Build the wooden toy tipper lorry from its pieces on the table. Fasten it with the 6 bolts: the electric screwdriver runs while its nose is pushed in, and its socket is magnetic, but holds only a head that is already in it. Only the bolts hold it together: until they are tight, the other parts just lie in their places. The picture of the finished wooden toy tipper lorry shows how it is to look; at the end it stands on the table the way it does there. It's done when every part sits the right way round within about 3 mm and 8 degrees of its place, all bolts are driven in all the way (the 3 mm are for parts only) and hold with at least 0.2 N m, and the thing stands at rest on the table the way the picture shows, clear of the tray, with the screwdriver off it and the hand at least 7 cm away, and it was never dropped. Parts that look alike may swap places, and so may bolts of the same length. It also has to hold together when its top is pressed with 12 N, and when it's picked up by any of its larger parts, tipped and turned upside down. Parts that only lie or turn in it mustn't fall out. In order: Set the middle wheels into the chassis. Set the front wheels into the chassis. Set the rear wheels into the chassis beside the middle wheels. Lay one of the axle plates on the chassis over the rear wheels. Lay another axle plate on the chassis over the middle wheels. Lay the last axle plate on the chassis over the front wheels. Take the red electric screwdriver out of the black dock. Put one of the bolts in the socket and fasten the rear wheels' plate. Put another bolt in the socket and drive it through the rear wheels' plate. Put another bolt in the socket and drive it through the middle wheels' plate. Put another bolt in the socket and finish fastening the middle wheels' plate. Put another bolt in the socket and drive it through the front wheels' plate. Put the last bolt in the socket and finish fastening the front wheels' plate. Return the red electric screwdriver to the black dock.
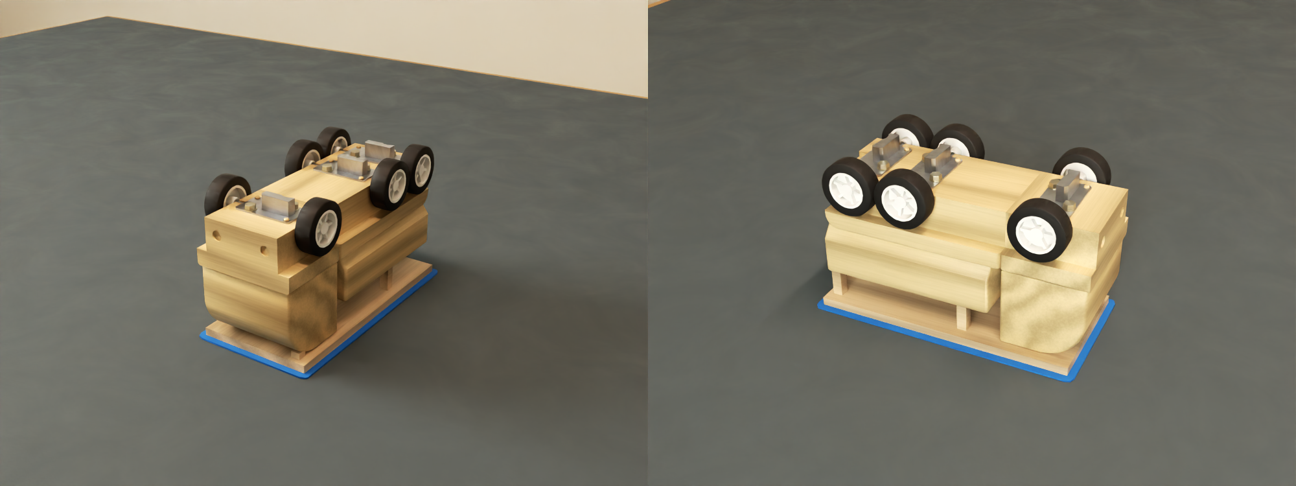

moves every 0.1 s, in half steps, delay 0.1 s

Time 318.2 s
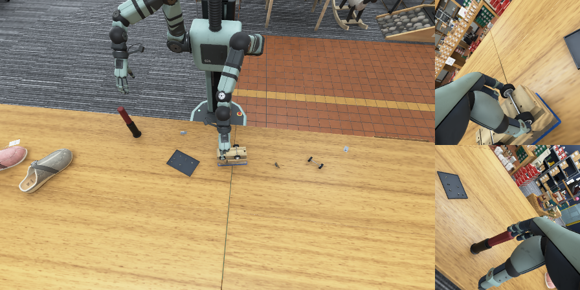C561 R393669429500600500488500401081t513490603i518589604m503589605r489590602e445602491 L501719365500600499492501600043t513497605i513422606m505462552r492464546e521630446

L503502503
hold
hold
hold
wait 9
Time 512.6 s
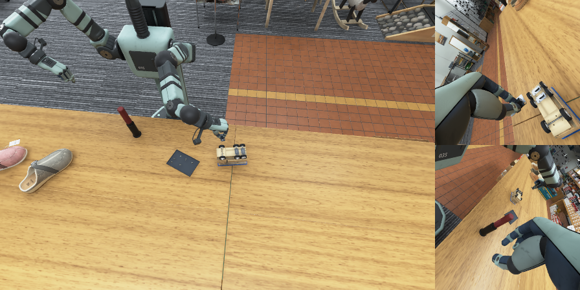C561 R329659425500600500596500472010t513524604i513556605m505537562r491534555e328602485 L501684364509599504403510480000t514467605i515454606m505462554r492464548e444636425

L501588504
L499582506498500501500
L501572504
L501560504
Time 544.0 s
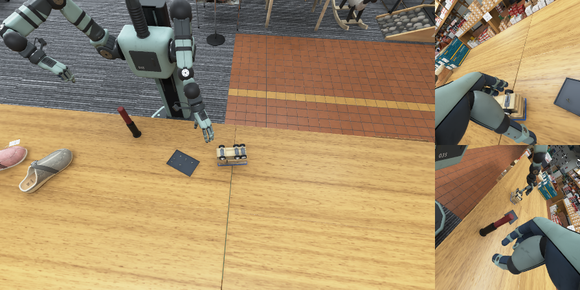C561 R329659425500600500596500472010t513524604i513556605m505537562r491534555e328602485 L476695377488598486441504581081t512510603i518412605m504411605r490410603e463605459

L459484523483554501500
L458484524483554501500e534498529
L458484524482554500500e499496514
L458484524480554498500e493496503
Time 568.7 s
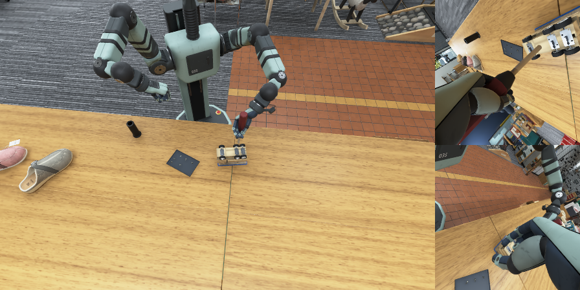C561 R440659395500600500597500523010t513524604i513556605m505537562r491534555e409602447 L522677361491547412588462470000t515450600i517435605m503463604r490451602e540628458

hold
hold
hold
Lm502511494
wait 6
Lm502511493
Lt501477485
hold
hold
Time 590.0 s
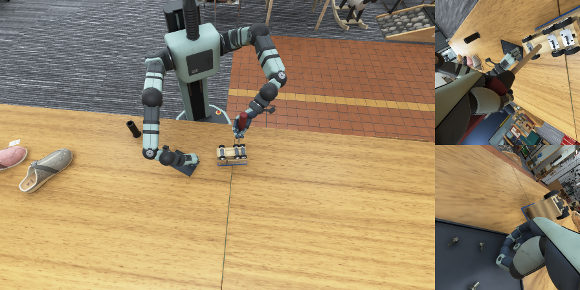C561 R462740359502600502593498537000t514534590i516545591m506536558r491535551e427659398 L522677361491547412588462470000t515448599i518435605m504465602r490451602e539628458

R501480504
R499476506i500498499
R499480506
R501488504
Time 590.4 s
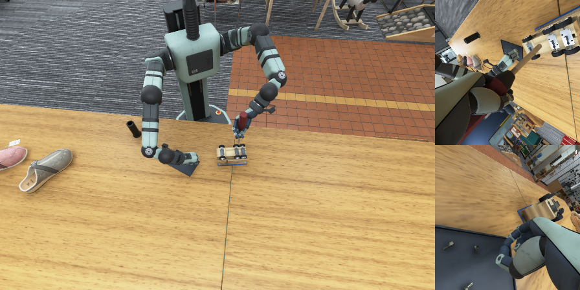C561 R463736359502600501593498537000t515534590i516545591m506536558r491535551e427656399 L522677361491547412588462470000t515448599i518435605m504465602r490451602e539628458

hold
hold
hold
hold
Lm501510495
hold
hold
hold
Lm501511493
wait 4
Rt499501499
hold
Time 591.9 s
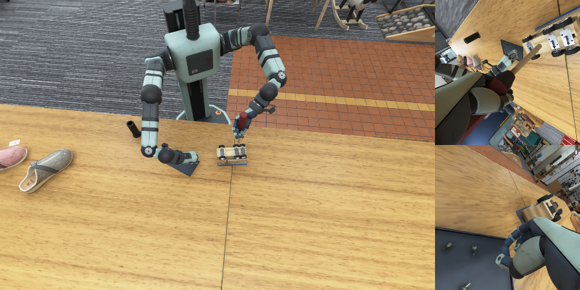C561 R463736359502600502593498537000t515534590i516545591m506536558r491535551e427656399 L522677361491547412588462470000t515448599i518435605m504465602r490451602e539628458

hold
hold
hold
hold
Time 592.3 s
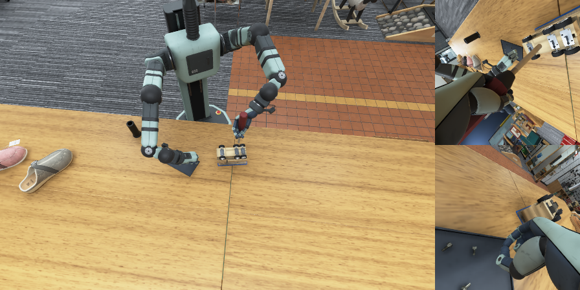C561 R463736359502600502593498537000t514533590i516545591m506536558r491535551e427656399 L522677361491547412588462470000t515448599i518435605m504465602r490451602e539628458

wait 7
Lt502472478
hold
hold
hold
Rt501501500 Lm501510495
hold
hold
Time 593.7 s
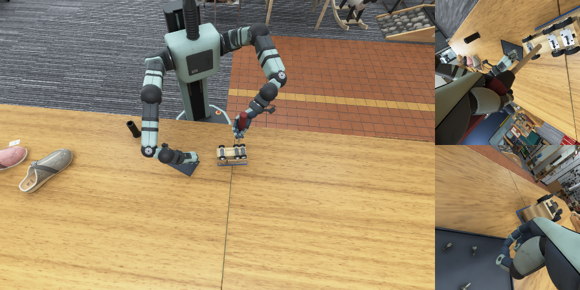C561 R463736359502600502593498537000t515533590i516545591m506536558r491535551e427656399 L522677361491547412588462470000t515448599i518435605m504465603r490451602e539628458

Lm501511493
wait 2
Lm501510494
hold
R501490502496498498500 L497496503498500501500
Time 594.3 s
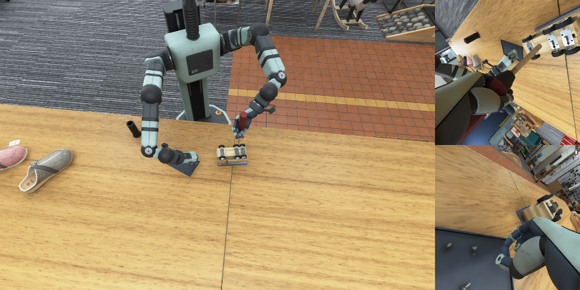C561 R463736359502600502593498537000t515533590i516545591m506536558r491535551e427656399 L522677361491547412588462470000t515448599i518435605m504465602r490451602e539628458

R503476495488494494500 L491494502494502502500m501510495
R510468487477490491500 L486490501490506503500
R517474476465484485500 L482490500487506506500
R522480470456480484500 L479490496484506508500
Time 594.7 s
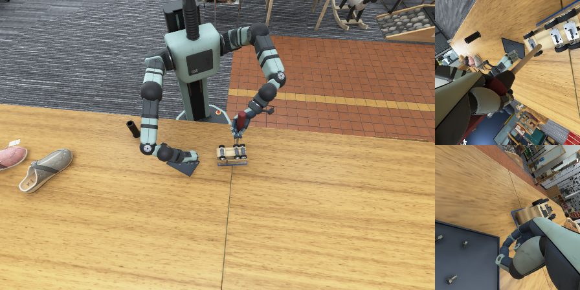C561 R464731356508599490590498543000t515533590i516545591m506536558r491535551e428652400 L520675360487542410588462470000t515448599i518435605m504464603r490451602e539628458

R522482467452480485500 L475490495481508508500m501511493
R520482468452480485500 L472490494479510506500
R520482468451480488500 L472490497478508508500
R520482468450482489500 L472490497478508508500
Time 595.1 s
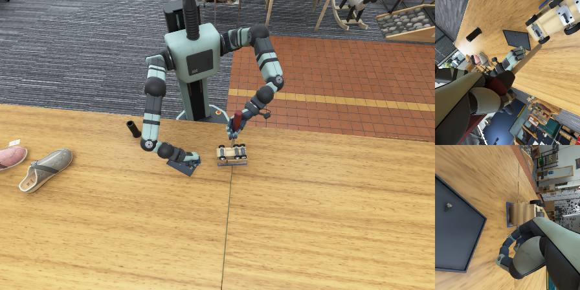C561 R469727348523588459583505556000t515533590i516545591m506536558r491535551e433648402 L514673358480528406588463471000t515448599i518435605m504465602r490451602e539629457

R521482465448482490500 L472490494478508508500
R521484465450484492500 L474492493478508508500
R521486465448486493500t499501500 L474496493478506508500
R522486467447488495500 L473496496478506508500
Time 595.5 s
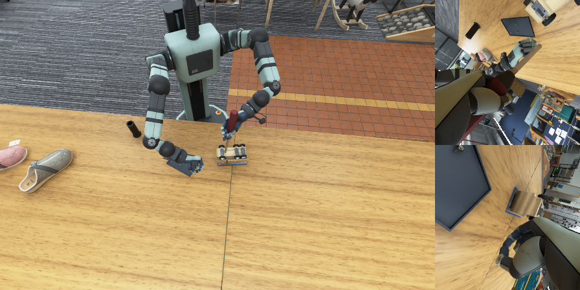C561 R474723339535566433576521561000t515533590i516544591m506536558r491535551e436647403 L508671356474510404588463472000t515448599i518435605m504465602r490451602e539631456

R522486467448488496500 L473496496479506506500
R523486465448490496500 L472496494477506506500m501510495
R521486462446492497500 L472500494477506506500
R521486462446494497500 L474502493478506508500
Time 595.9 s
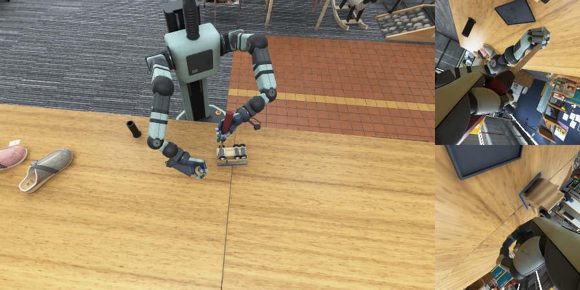C561 R479720330543535417572542555000t514533591i516544591m506536558r491535551e440648404 L502671354470492405589462475000t515448599i518435605m504465603r490451602e539635453

R521486462445496499500t501502499 L474500493478504508500m501511493
R522486464445498499500 L475502495478504508500
R522486464446502497500 L475502495479504506500
R523480471452502498500 L477502493481504505500m501510494
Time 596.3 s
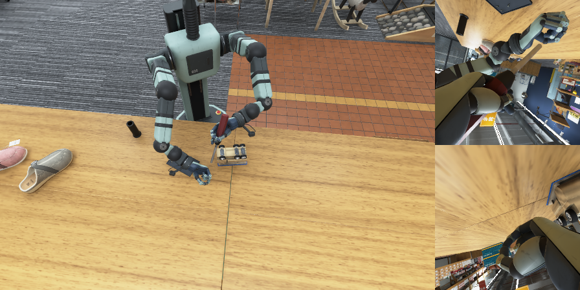C561 R484716321546499411572560536000t515533591i516544591m506536558r491535551e443654403 L496671351467475409590463478000t515448599i518435605m504465602r490451602e538643449

R522472490466502499500 L479500494483502504500
R520466509479502499500 L483502495485502504500
R516462523e512472511 L484500500488502504500
R512472524 L491498502490500503500
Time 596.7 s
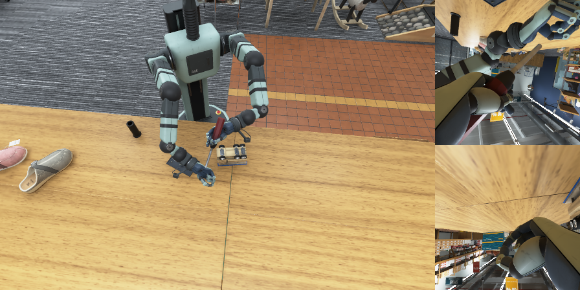C561 R489710319544478413573565521000t515533590i516544591m506536558r491535551e446656404 L492672349466463413591464480000t515448599i518435605m504465602r490451602e537651445

R506484513 L495498504
Lm501510495
L500498503
hold
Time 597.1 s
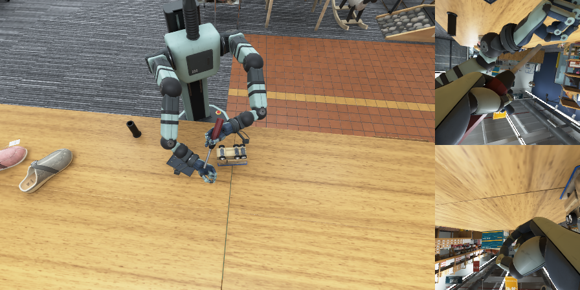C561 R490707321544478413573565521000t515533590i516544591m506536558r491535551e447652406 L491672349467460415591464482000t515448599i518435605m504465603r490451602e536653444

hold
Lm501511493
hold
hold
hold
Rt500502499
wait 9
Lm501510495
hold
hold
Lm501511493
hold
hold
hold
hold
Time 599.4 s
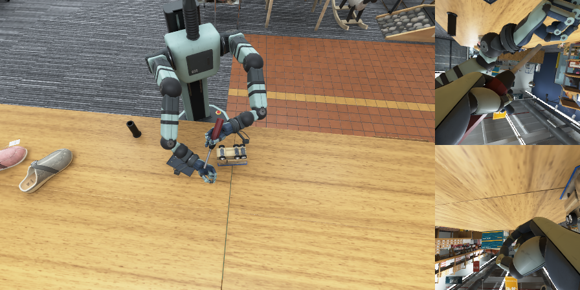C561 R490707321544478413573565521000t515533590i516544591m506536558r491535551e447652406 L491672349467460415591464482000t515448599i518435605m504464603r490451602e536653444

hold
Lm501510495
hold
hold
Lm501511493
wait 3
Lt503472477
Ri500499500
hold
hold
Ri500498499 Lt502473479m501510495
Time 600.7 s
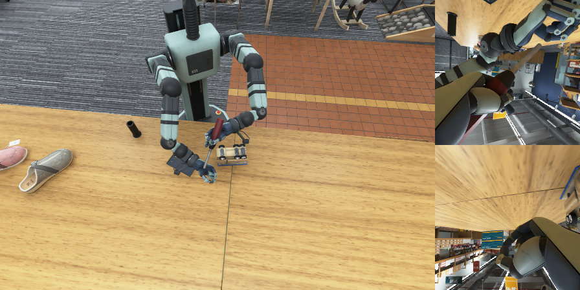C561 R490707321544478413573565521000t515534590i516545592m506536558r491535551e447652406 L491672349467460415591464482000t516447598i518435605m504465602r490451602e536653444

hold
Lt502473478m501510494
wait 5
R499496506
R492498519502500499500
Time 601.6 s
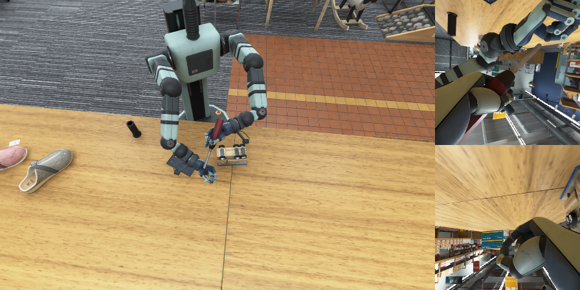C561 R490707321544478413573565521000t515534590i516545592m506536558r491535551e447652406 L491672349467460415591464482000t515447599i518435605m504465602r490451602e536653444

R482498535503498497500
R472488541502498496500
R466476538502498496500
R469470525
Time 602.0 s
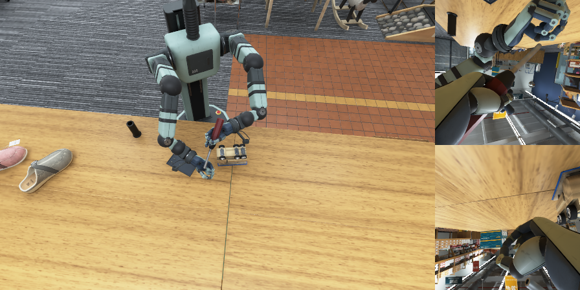C561 R486707327545479413574564522000t515534590i516545592m506536558r491535551e447649407 L491672349467460415591464482000t515447599i518435605m504465602r490451602e536653444

R476470515
R488478507500500500500
hold
hold
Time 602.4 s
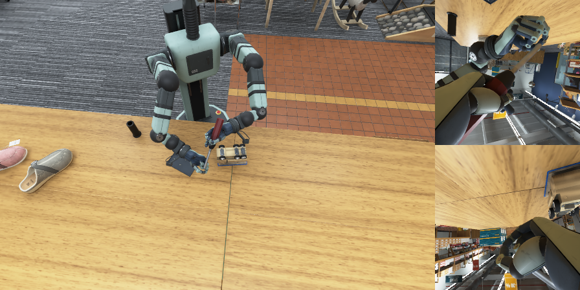C561 R481701330545479413574563523000t515534590i516545592m506536558r491535551e446644408 L491672349467460415591464482000t515447599i518435605m504465602r490451602e536653444

R500498503
hold
hold
Lt501473479
hold
hold
Lt502472478
hold
hold
hold
hold
hold
hold
hold
hold
Lt502472477
hold
hold
Lt502473478
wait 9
Li501508500
hold
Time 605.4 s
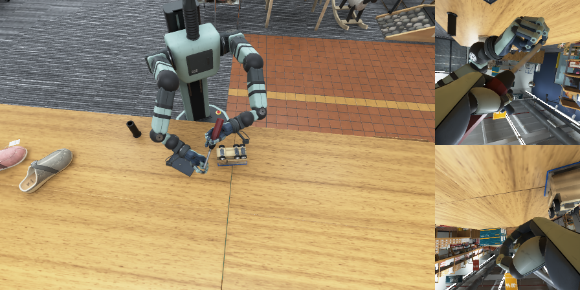C561 R481701330545479413574563523000t515534590i516545592m506536558r491535551e446644408 L491672349467460415591464482000t515447598i518435605m504465602r490451602e536653444

hold
hold
hold
hold
hold
Lm501509495
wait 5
Lt501473479
hold
Li499509500
Lt502472478
hold
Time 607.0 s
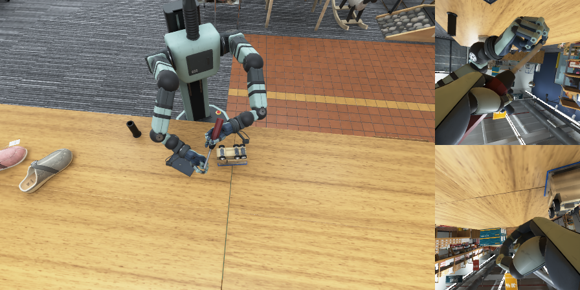C561 R481701330545479413574563523000t515534590i516545592m506536558r491535551e446644408 L491672349467460415591464482000t515448599i518434606m504465602r490451602e536653444

hold
R500498503501498502500 Li500510499
R500498503506492511500
R498496504511486520500
